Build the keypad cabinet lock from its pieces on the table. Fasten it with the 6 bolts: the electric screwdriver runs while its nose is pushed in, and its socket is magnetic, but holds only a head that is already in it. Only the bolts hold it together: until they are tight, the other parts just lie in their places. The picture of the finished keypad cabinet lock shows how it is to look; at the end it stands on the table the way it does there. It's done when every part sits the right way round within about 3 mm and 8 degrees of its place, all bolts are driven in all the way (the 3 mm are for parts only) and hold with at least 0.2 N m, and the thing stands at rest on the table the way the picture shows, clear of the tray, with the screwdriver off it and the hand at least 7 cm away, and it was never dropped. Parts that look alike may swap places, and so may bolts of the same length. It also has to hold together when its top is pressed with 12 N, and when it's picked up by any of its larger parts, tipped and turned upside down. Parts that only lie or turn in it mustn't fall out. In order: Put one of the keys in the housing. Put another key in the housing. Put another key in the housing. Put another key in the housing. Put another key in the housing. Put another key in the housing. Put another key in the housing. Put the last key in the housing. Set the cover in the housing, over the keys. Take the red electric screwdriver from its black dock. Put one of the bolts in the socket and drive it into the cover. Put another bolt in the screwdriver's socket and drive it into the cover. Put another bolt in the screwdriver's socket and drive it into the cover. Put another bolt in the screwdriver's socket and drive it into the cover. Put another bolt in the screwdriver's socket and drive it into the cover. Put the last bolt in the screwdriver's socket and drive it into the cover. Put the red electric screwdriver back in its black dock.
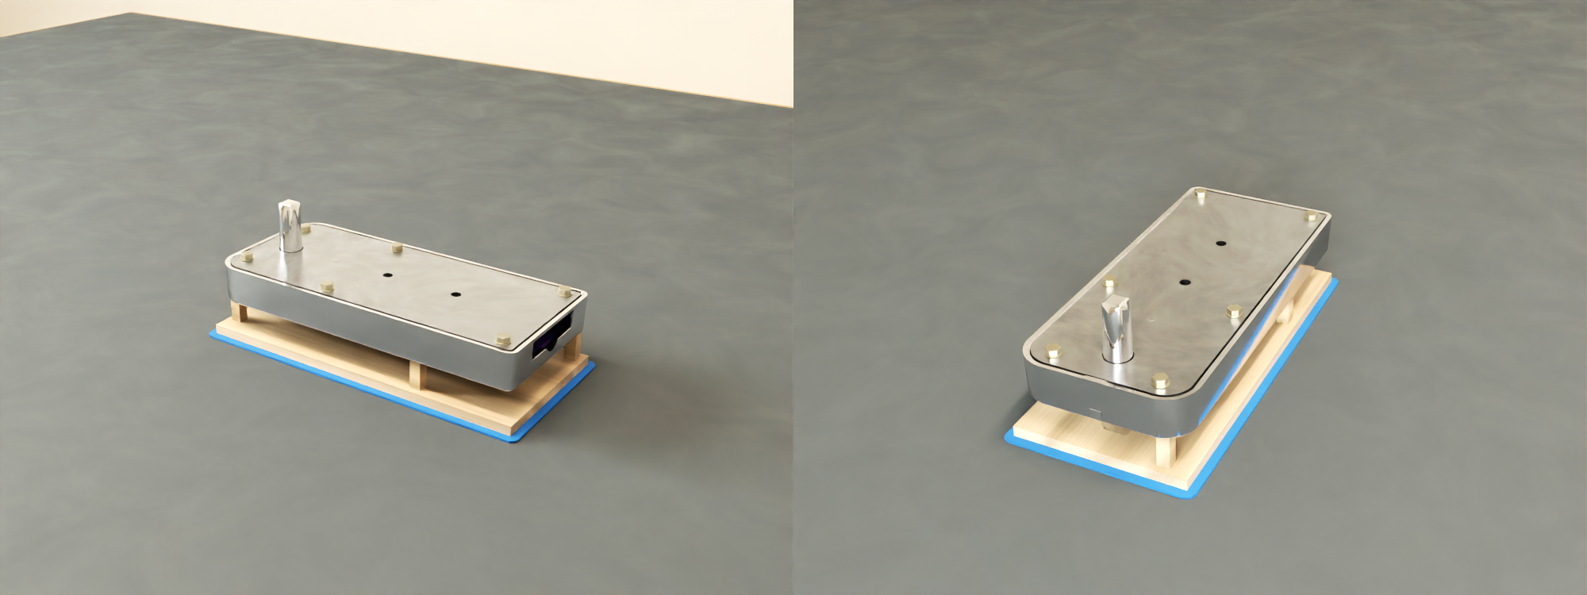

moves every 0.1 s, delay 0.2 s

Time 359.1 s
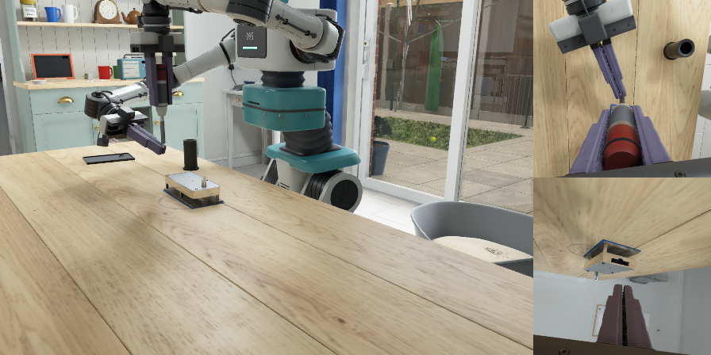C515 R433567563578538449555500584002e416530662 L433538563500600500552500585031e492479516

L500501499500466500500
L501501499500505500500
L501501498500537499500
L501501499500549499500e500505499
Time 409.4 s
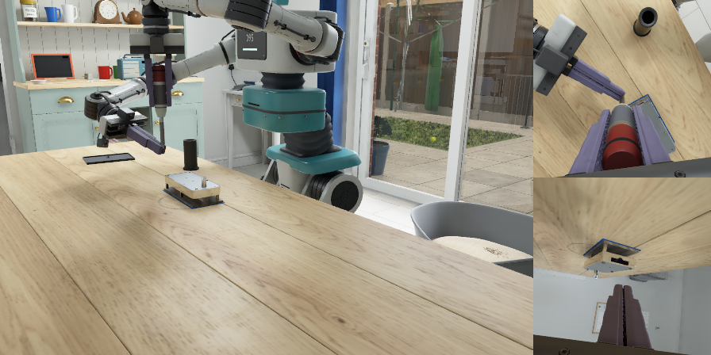C515 R433567563578536450554500584001e413526663 L433538563500600500598500520031e491482516

hold
R499499502500501500500 L502499499
R493496510502504501500 L506498495
R489494519505507502500 L511496492
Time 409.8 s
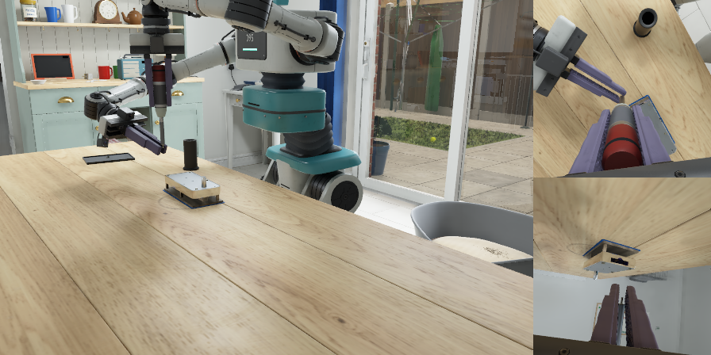C515 R432567564578537449555499584010e413526663 L433538563500600501598500520031e491483516

R493494528508509503500 L516495488
R500496535511511503500e489480554 L519495484
R503497538511513503500 L521495480
R503498539511513503500 L522496477e526498486
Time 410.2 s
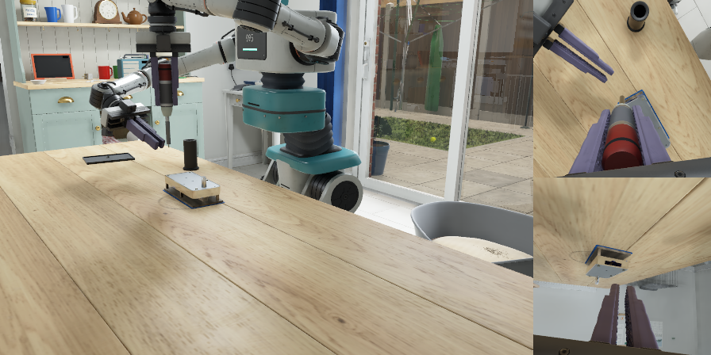C515 R430565575569546444566492575010e408520683 L440537558500600501598500520031e498483511

R502500539511512502500 L522497477
R500501538511512502500 L522498477
R497502538511512503500 L521499477
R494502539511511503500 L520500476
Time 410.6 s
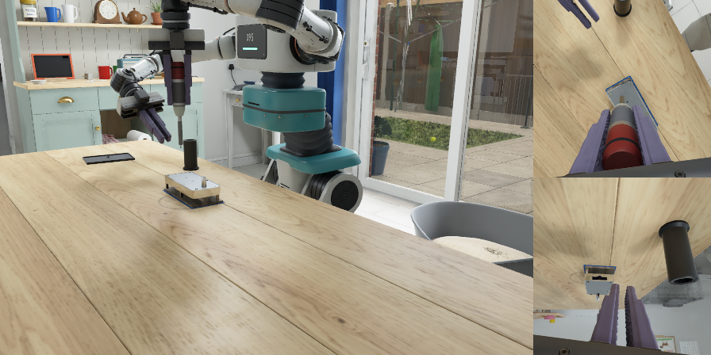C515 R430565592554559440580485557010e409511705 L450536548500600501598500520031e510483505

R490502539512512503500 L521502476
R484503537512512503500 L521503476
R479503535511512503500e511484523 L520505477
R475505533512512503500 L519507477
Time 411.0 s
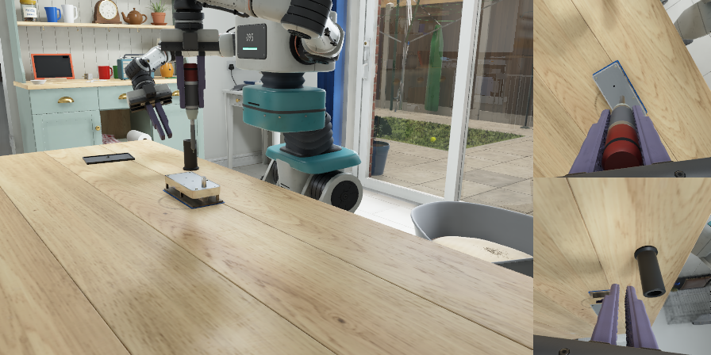C515 R425566609539572442591481538010e414502720 L459537537500600501598500520031e523487501

R471506530512512503500 L519510478
R468507526511512503500 L517512480e526505497
R466508524511512503500 L514516483
R464508521512513503500 L511517487
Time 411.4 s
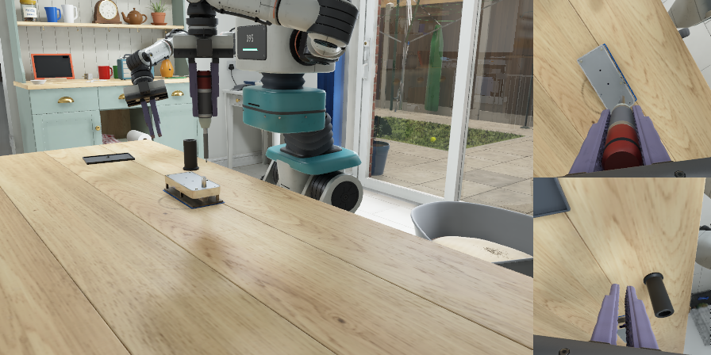C515 R412569622525583449597481516010e418497727 L467542528500600501598500520031e535490499

R462508517512513504500 L507517492
R462508514512512504500 L503515496
R461509512512513504500 L501511498
R460511510511513504500 L500508499
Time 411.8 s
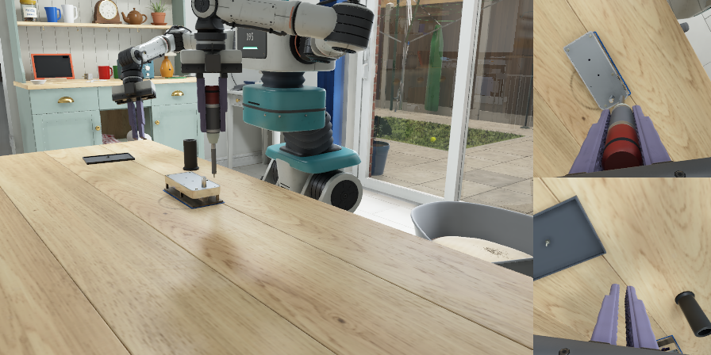C515 R396572630512591461599485494010e416495724 L471550524500600501598500520031e541493499

R461512508511513503500
R462514507511513503500
R465517506511512504500
R472520504510510504500e490498473
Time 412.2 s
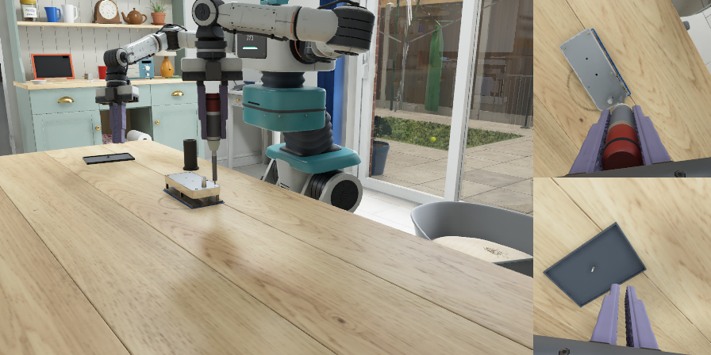C515 R378578634501597476596492472010e411494715 L471552523500600501598500520031e541494499

R483519502507507503500
R493514501504505502500
R499508501
hold
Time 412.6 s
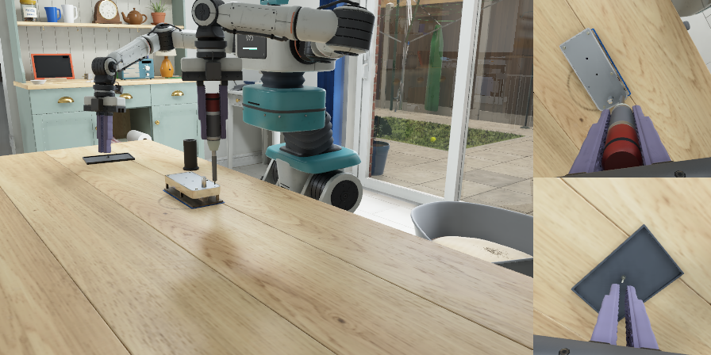C515 R370586635496599488592499460010e408494705 L471552523500600501598500520031e541494499

hold
hold
hold
hold
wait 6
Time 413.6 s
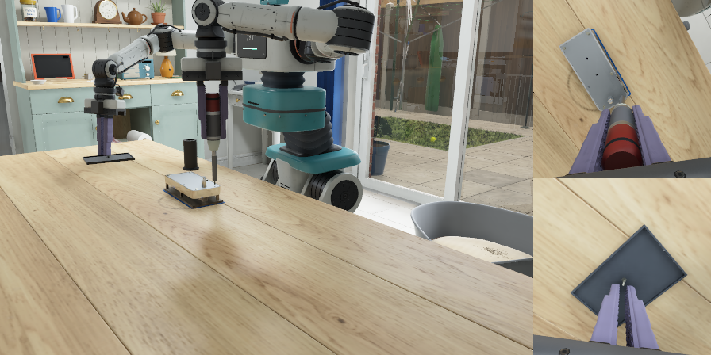C515 R370586635495599488592500460010e408494705 L471552523500600501598500520031e541494499

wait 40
R500501500
R500504500 L500500499
R500506500 L500502499
R500507501 L500503499
R500506501 L500502500
R500503500 L500502500
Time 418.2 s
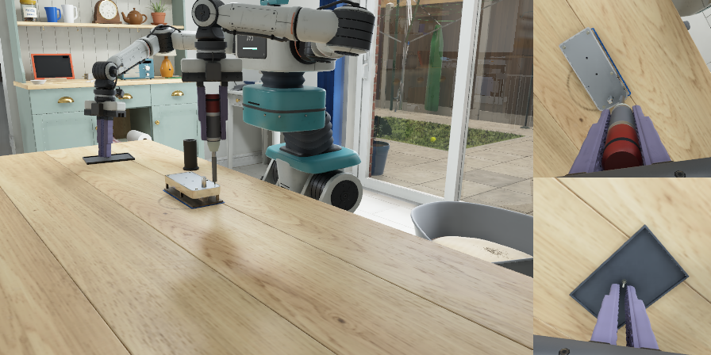C515 R370588635495599488592500460010e408495705 L471553523500600501598500520031e541494499

L500502500
hold
hold
R500502500500500500490
